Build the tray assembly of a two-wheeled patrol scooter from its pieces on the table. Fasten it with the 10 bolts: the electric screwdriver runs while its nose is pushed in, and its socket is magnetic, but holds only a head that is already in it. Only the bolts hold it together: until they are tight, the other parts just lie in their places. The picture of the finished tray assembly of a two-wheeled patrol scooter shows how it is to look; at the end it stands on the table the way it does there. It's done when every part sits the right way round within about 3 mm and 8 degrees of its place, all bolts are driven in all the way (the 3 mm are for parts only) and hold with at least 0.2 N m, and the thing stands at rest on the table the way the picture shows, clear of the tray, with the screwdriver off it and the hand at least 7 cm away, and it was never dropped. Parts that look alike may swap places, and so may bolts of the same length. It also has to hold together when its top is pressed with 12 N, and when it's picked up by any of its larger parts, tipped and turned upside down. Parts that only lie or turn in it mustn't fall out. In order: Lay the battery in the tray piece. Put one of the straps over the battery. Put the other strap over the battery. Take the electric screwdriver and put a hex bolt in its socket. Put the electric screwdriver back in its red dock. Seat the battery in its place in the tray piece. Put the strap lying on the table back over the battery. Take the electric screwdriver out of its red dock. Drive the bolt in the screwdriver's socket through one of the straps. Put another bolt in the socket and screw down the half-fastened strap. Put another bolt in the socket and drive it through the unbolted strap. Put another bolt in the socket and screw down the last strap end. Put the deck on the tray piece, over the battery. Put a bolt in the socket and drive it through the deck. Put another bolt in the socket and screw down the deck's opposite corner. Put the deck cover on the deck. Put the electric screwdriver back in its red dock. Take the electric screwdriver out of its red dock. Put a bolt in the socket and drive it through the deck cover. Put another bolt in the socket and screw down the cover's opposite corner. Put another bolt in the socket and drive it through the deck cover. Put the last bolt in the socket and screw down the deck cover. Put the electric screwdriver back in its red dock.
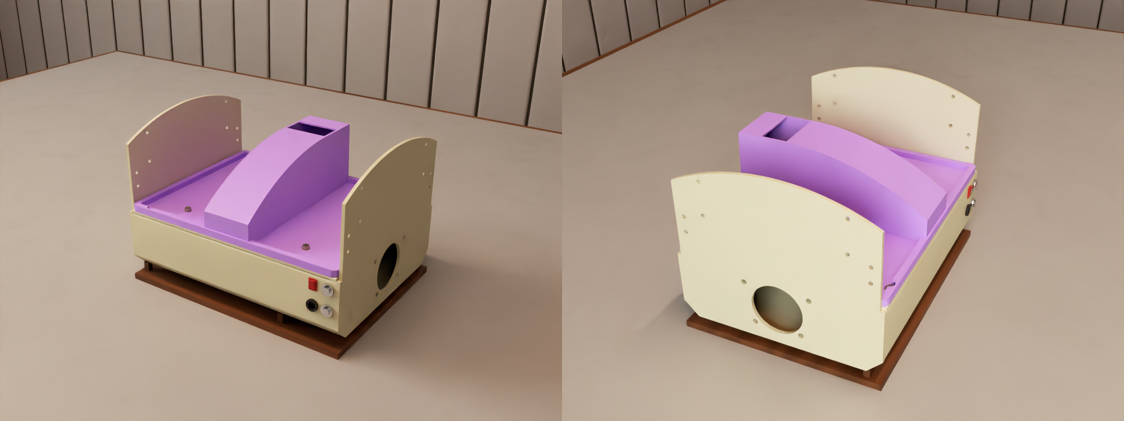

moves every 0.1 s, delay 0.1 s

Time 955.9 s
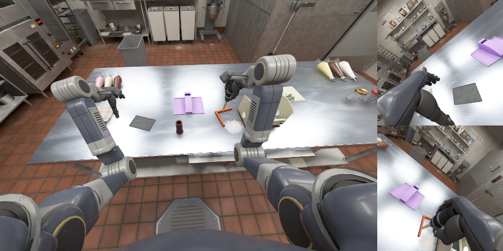C554 R545592356498599513492486599027t515528623i524571625m505571624r490543556l478542551e557616297 L418610356499600509507510401096t515512623i521394624m504394625r487393622l472396602e438621282

Rm501487495
hold
hold
Rt504528489
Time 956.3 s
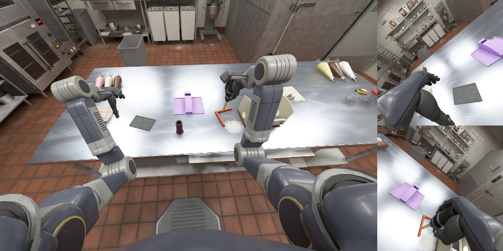C554 R545592356499599513492487599027t515528623i524571625m506571624r490543556l478542551e558616297 L418610356499600509507509401096t515512623i521394624m504394625r487393622l472396602e439621282

hold
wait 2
Rt504528489
R500499499501500500500
hold
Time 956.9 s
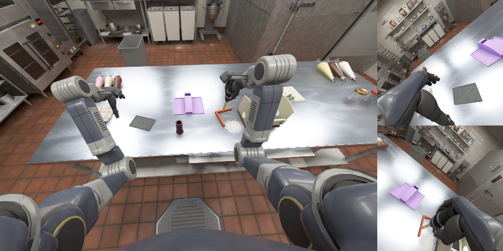C554 R545592356499599514492486599027t516528623i524571625m506571624r490543556l478542551e558616297 L418610356499600509507509401096t515512623i521394624m504394625r487393622l472396602e439621282

hold
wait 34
Rt504528490
hold
hold
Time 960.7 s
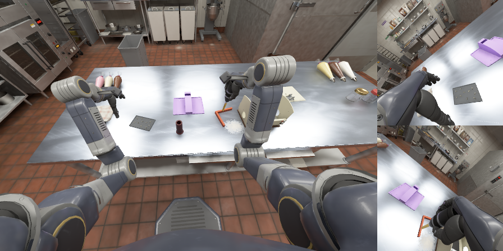C554 R545592356499599514492486599027t516528624i524571625m506570624r490543556l478542551e558616297 L418610356499600509507509401096t515512623i521394624m504394625r487393622l472396602e439621282

Rt504528489
Rm500487496
hold
hold
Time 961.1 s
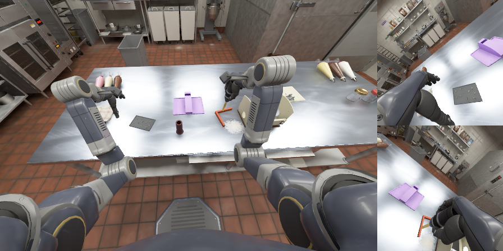C554 R545592356499599514492486599027t517528624i524571625m506570624r490543556l478542551e558616297 L418610356499600509507509401096t515512623i521394624m504394625r487393622l472396602e439621282

B504501500
B514504499
Rt502528489 B525508499
B535511498
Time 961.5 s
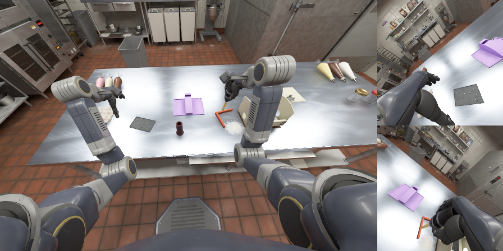C553 R545592357498599515492485599027t517528624i524571625m506570624r490543556l478542551e557616299 L418609357499599510508510401096t515512623i521394624m504394625r487393622l472396602e438621284

B543514498
B547515498
B547515498
B544514498
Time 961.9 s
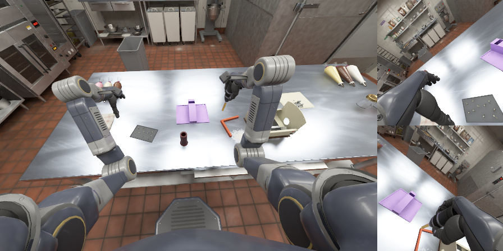C554 R545592356499599514492486599027t517528624i524571625m506570625r490543556l478542551e558616296 L418610356500600509507509401096t515512623i521394624m504394625r487393622l472396602e439621281

B538512498
B530509498
B519506499
R502497496 B508502500
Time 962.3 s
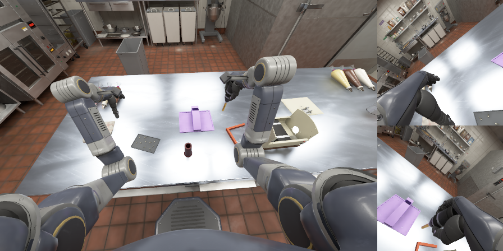C554 R545592355499599514492486599027t517528624i524571625m506570625r490543556l478542551e558616295 L418610355500600509507509401096t515512623i521394624m504394625r487393622l472396602e439621280

hold
Rt502528489
hold
hold
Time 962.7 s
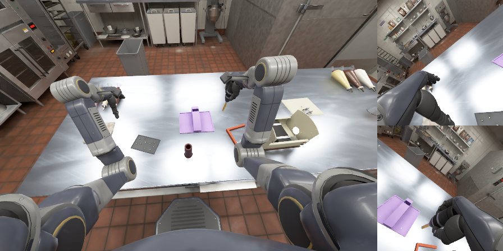C554 R545592356498599514492486599027t516528624i524571625m506570625r490543556l478542551e557616298 L418610356499600510508510401096t515512623i521394624m504394625r487393622l472396602e438621283

hold
hold
hold
hold
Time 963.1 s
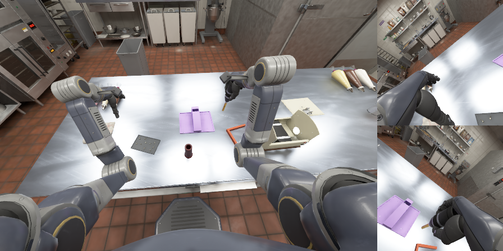C554 R545592356499599514492486599027t516528624i524571625m506570625r490543556l478542551e558616297 L418610356499600509507509401096t515512623i521394624m504394625r487393622l472396602e439621282

hold
hold
hold
hold
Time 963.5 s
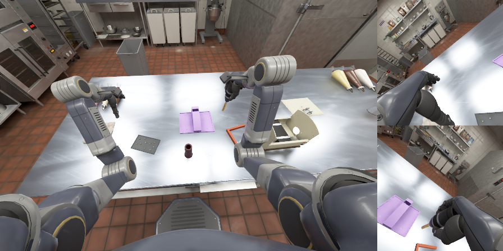C554 R545592356499599514492486599027t516528624i524571625m506570625r490543556l478542551e558616297 L418610356499600509507509401096t515512623i521394624m504394625r487393622l472396602e439621282

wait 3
Li499500500m500504500
Li498500500m500524497r500516501l500505502
Li496500500m501550480r500543492l502529507
Li495500500m502554456r502562465l506558491
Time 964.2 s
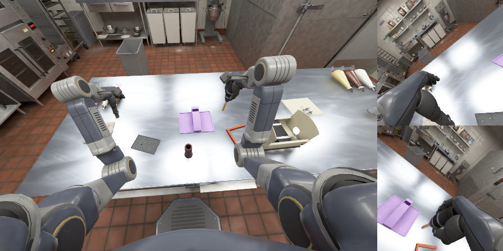C554 R545592356499599514492486599027t516528624i524571625m506570625r490543556l478542551e558616297 L418610356499600509507509401095t515512623i520394624m504411624r487404623l472400604e439621282

Lm502533457r503547448l507558463
Rt502528489 Lm501512475l505531455
Lr501503481l501506468
Lm500501495
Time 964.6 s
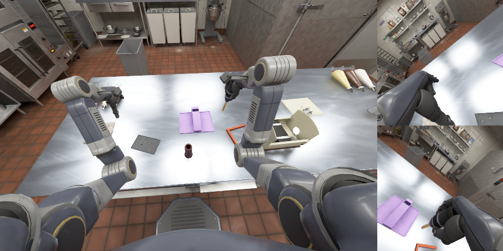C554 R545592356499599514492486599027t516528624i524571625m506570625r490543556l478542551e558616297 L418610356499600509508510401071t515512623i515396624m506456579r490461571l479462567e439621282

Lr500499496l500500495
hold
Rt503528489m500487495 Lt500499500i500501500
Lt500491501i500509501
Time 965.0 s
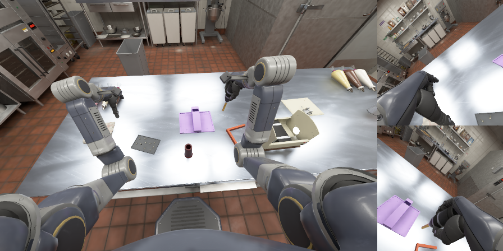C554 R545592356499599514492486599027t515528624i524571625m506570625r490543556l478542551e558616297 L418610356499600509507509401071t515512623i515396624m506456574r490460567l478461560e439621282

Lt500487501i500512500
Lt500486499i500508499
Lt500488493
Lt500487486i500508488
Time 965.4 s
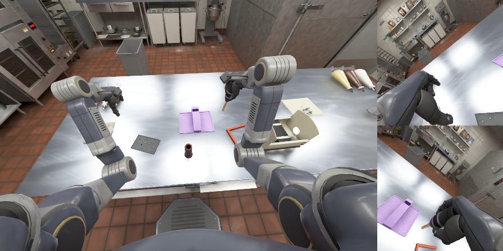C554 R545592356499599514492486599027t515528624i524571625m507570625r490543556l478542551e558616297 L418610356499600509507509401049t515497623i515410626m506456574r490460567l478461559e439621282

Lt500489485i500511482
Lt501488489i501510484
Rt504528489 Lt501488495i501509493
Lt501489498i501510499
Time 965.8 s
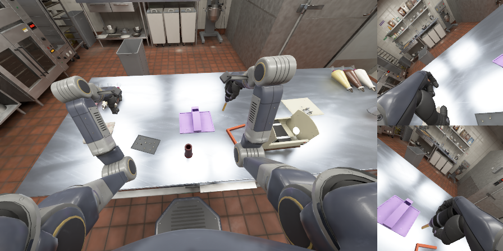C554 R545592356499599514492486599027t515528624i524571625m507570625r490543556l478542551e558616297 L418610356499600509507509401027t516481607i516423608m506456574r490460567l478461559e439621282

Lt501490499i501512500
Lt501494500i502512500
Li501505500
Lt500496500i500504500
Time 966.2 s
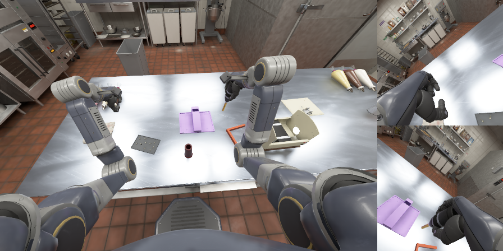C554 R545592356499599514492486599027t516528624i524571625m507570625r490543556l478542551e558616297 L418610356499600509507509401008t517470607i518437608m506457574r490460567l478461559e439621282

Lt499503499i500503498r500500499
Lt500496497i502511495m500500497r500500497l501499498
Rt503528489 Lt502488493i504516491
Rm499487495 Lt503482491i504517490m500500497r500500497l501500497
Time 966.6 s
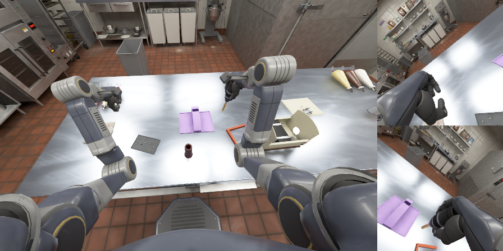C554 R545592356499599514492486599027t516528624i524571625m507570625r490543556l478542551e558616297 L418610356499600509507509401002t517467605i519445605m506457572r490460565l479461558e439621282

Lt502487494i502508496m500500497r500500497l500500498
Lt499505504i498490505m500500502r500500502l500500502
Lr500500502l500500502
Ll500501502
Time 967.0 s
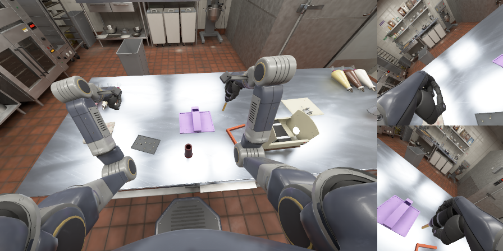C554 R545592356499599514492486599027t516528624i524571625m506570624r490543556l478542551e558616297 L418610356499600509507509401000t518462604i519446605m506457571r490460564l479461557e439621282

Lm500500502r500500502l500500502
hold
Ll500500501
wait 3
Rt502528489
hold
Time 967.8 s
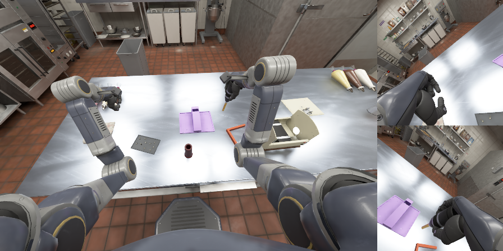C554 R545592356499599514492486599027t516528624i524571625m506570624r490543556l478542551e558616297 L418610356499600509507509401003t517466606i518440607m506457574r490460566l479461560e439621282

hold
hold
Rt503528489
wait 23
L502503497
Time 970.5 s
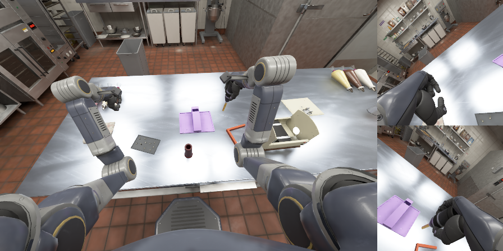C554 R545592356499599514492486599027t516528624i524571625m506570624r490543556l478542551e558616297 L418610356499600509507509401003t517466606i518440607m506457574r490460566l479461560e439621282

L506512492500498499500
L510522486499496497500
L515530480499495496500
L518536477499494496500
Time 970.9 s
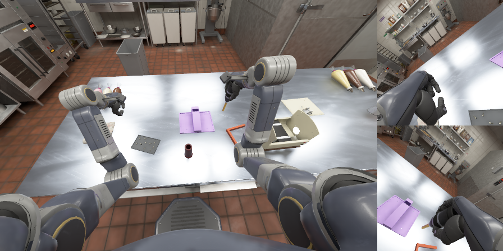C554 R545592356499599514492486599027t516528624i524571625m506570624r490543556l478542551e558616297 L423619351503600508513508401003t517466606i518440607m506457574r490460566l479461560e442627273

L519539477499494496500
L518539478499494496500
L517537480499494496500
L518536480500494496500
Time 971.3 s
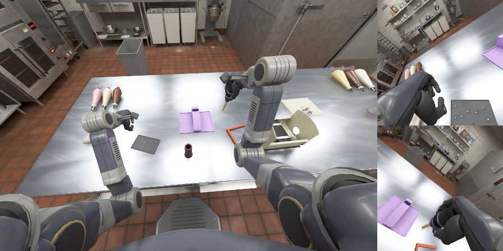C554 R545592356499599514492486599027t516528624i524571625m506570624r490543556l478542551e557616297 L431637342508599507523505403003t517466606i518440607m506457574r490460566l479461560e447635253

L519537480500494496500
L520538480500494496500
L519540480500494496500
L516537481499495496500t500502500i500498500
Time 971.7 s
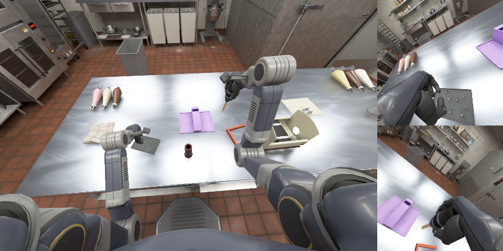C554 R545592356499599514492486599027t516528624i524571625m506570624r490543556l478542551e557616297 L440654333514599508532503405003t517466606i518440607m506457574r490460566l479461560e449636233

L513529485500496497500
L509519490500497498500
L504509495
hold
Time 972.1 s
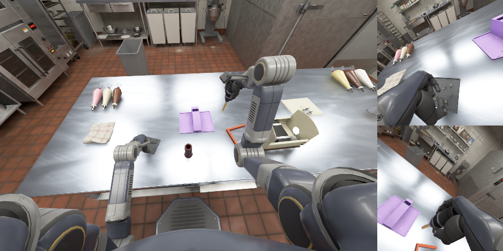C554 R545592356499599514492486599027t516528624i524571625m506570624r490543556l478542551e557616297 L444664329517598508537502407006t517468606i518438607m506457574r490460566l479461560e448635224

hold
hold
hold
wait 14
L502503500500501500500
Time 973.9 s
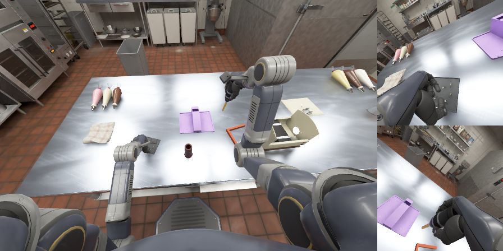C554 R545592356499599514492486599027t516528624i524571625m506570624r490543556l478542551e557616297 L444664329517598508536501407006t517468606i518438607m506457574r490460566l479461560e448635224

L505507501
L506510503501502500500
L506513503501502500500
L506513501
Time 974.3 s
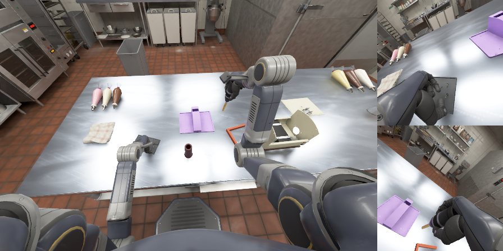C554 R545592356499599514492486599027t516528624i524571625m506570624r490543556l478542551e557616297 L447668330517598508534502406006t517468606i518438607m506457574r490460566l479461560e448635224

L504511500500501500500
L502509499
L501506499
L500505498t500500501
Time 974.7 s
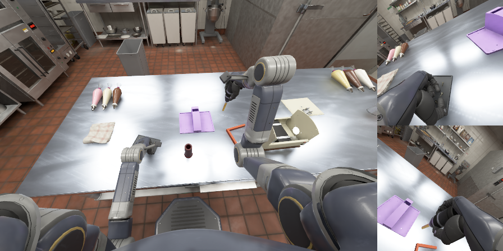C554 R545592356499599514492486599027t516528624i524571625m506570624r490543556l478542551e557616297 L448672331517598508533502406006t517468605i518438607m506457574r490460566l479461560e448635224

hold
hold
hold
Lt501500502i500501501
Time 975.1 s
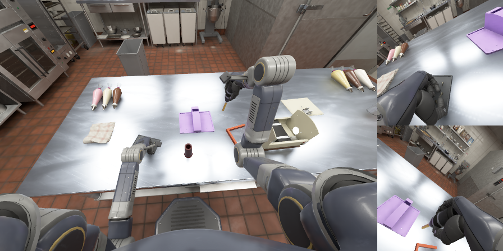C554 R545592356499599514492486599027t516528624i524571625m506570624r490543556l478542551e557616297 L448672331517598508533502406006t517468606i518438607m506457574r490460566l479461560e447635224

hold
Lt501499502i500502501
Lt500496501i500505500
Ri497482495 L500505498i500505500
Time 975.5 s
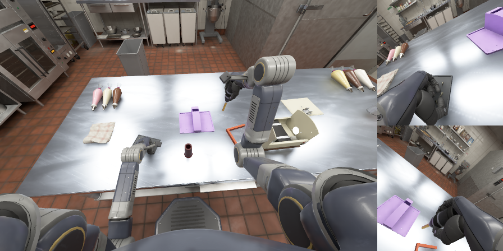C554 R545592356499599514492486599027t516528624i524571625m506570624r490543556l478542551e557616298 L448671331517598508533502406003t517467606i518440608m506457574r490460566l479461560e448635225

Li500505500
Li501505500
Lt500498500i501505499
Lt500502500i500501499
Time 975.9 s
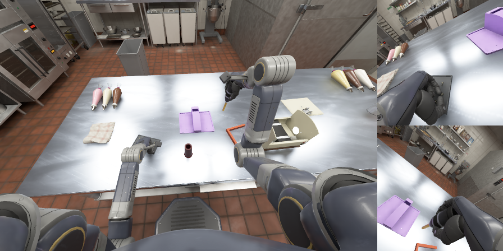C554 R545592356499599514492486599027t516528624i523571625m505570624r490543556l478542551e557616297 L448672331517598508533502406000t518464606i519447608m506457574r490460566l479461560e447635224

Lt500499500i500502499m500500499r500500498l500500499
Lt500498499i500503498m500500497r500500497l501500497
hold
Lt500498500i500502499m500500497r500500497l501499497
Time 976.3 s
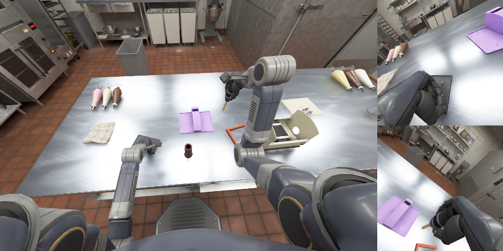C554 R545592356499599514492486599027t516528624i523571625m505570624r490543556l478542551e557616297 L448672331517598508533502406000t518462604i519449606m506457572r490460564l479461557e447635224

Lm500500497r500500497
Lm500500497r500500497l500500498
Lm500500497r500500497l500500498
Lm500500497l500500498
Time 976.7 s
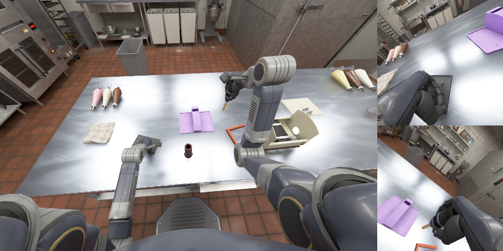C554 R545592356499599514492486599027t516528624i523571625m505570624r490543556l478542551e557616297 L448672331517598508533502406000t518462604i519449606m507457568r491460560l479460555e448635224

Lm500500497r500499498l500499498
Lm500499498
Lm500499498r499499499l500499499
Lr499499499
hold
Lr500499499
hold
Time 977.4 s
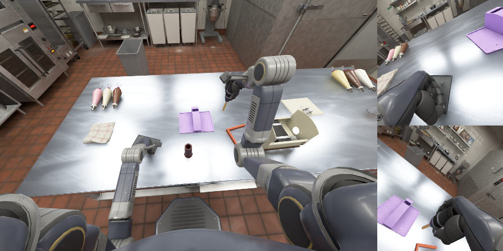C554 R545592356499599514492486599027t516528624i523571625m505570624r490543556l478542551e557616297 L448672331517598508533502406000t518462604i519449606m507456564r490458557l478459552e447635224

hold
Li500502499
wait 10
Rt502528490
hold
Rt502528489 L499501498
Ri498483495 L499497498
Rm501487495 L499493499i501503499
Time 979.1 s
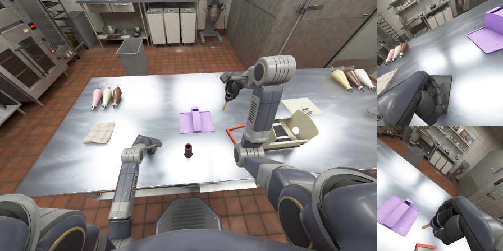C554 R545592356499599514492486599027t514528624i523570625m505570624r490543556l478542551e557616297 L448672331517598508533502406000t518462605i519449607m507456564r490458557l478459552e448635224

L499489499t500498500
L499490499
Lt500497499i500503499
Rt504528489
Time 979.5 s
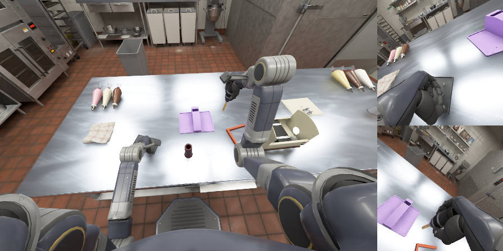C554 R545592356499599514492486599027t514528624i523570625m506570624r490543556l478542551e557616297 L448668330517598508533502406000t518462606i520449607m507456564r490458557l478459552e448635225

hold
hold
hold
hold
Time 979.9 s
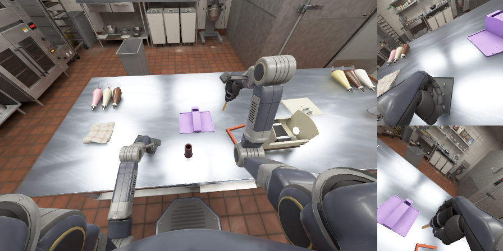C554 R545592356499599514492486599027t515527624i523570625m507570624r490543556l478542551e557616297 L448668330517598508533502406000t518462606i519449607m507456564r490458557l478459552e448635225

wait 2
Rt504529489
Lt500496499
hold
Li501504498
hold
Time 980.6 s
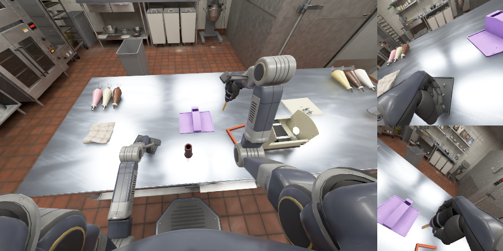C554 R545592356499599514492486599027t515527624i523570625m507570624r490543556l478542551e557616297 L448668330517598508533502406000t518462606i519449608m507456564r490458557l478459552e448635225

hold
hold
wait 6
Lt501497498
hold
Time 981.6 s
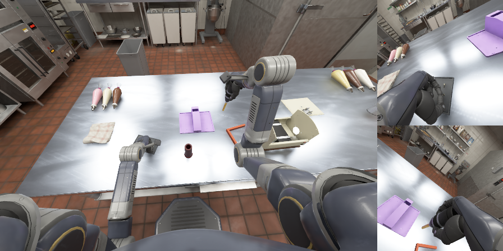C554 R545592356499599514492486599027t515527624i523570625m507570624r490543556l478542551e557616297 L448668330517598508533502406000t518462606i520449608m507456564r490458557l478459552e448635225

hold
hold
hold
R494499499 L501495501502500495500
R485499500499499500500 L504487506504501487500
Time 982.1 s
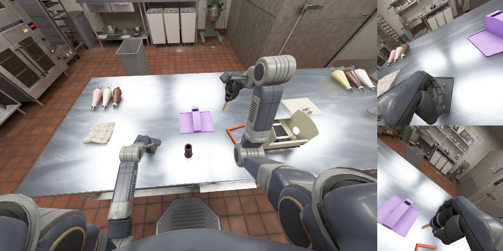C554 R544592356499599514492486599027t515527624i523570625m507570624r490543556l478542551e557616297 L448667331520598509533502406000t518462606i520449608m507456564r490458557l478459552e448635225

R473500502498497500500 L506479513507501478500
R461499504498497500500 L508473520509501470500
R454499505498497500500i499484495 L512470523511502466500
R454500505498496500500 L516470523512502464500
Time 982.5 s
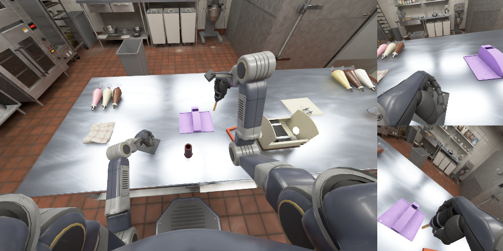C554 R528593358498599510488489599027t515528624i523570625m507570624r490543556l478542551e551614300 L454656340558579520532501405000t518462606i520450608m507456564r490458557l478459552e449636231

R455500505498496500500m499487495 L521472523511502464500i500503498
R455499504498496500500 L526476523511502466500
R455499505498496500500 L530480524510501468500
R455500506498496500500 L534484524509501469500
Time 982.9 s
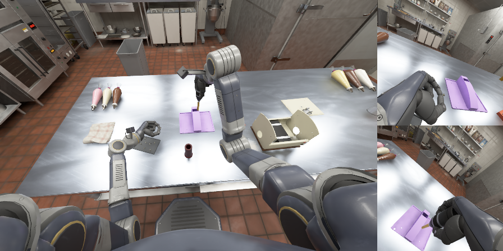C554 R508593360498600506481493598027t515528624i524570625m506570624r490543556l478542551e542609302 L466643351589535527529501404000t518462606i519450608m507456564r490458557l478459552e449636237

R455501505498497500500 L535487524509501471500
R457501503498497501500 L533489523508501473500
R462500502498496501500 L530489521507501476500
R470499503499497500500 L527488518506501479500
